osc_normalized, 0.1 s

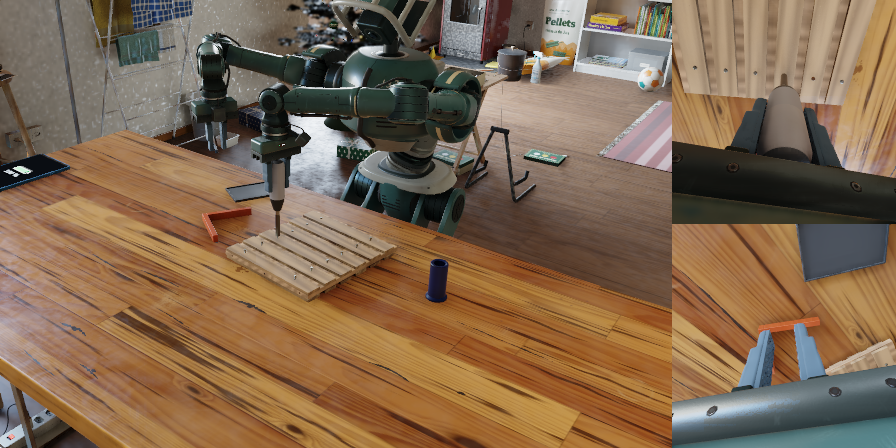R 386 -301 944, 0 1 -100, -88 47 1, 23. L 457 -32 929, 1 1 -100, 97 -25 1, 37. Base. Camera 1589 964 1592, -72 -52 -45, -59 80 2

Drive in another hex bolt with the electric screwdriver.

[0.000, 0.000, 0.000, 0.000, 0.000, 0.000, 0.58, 0.007, -0.005, -0.001, 0.000, 0.000, 0.000, 0.99, 0.000, 0.000, 0.000]
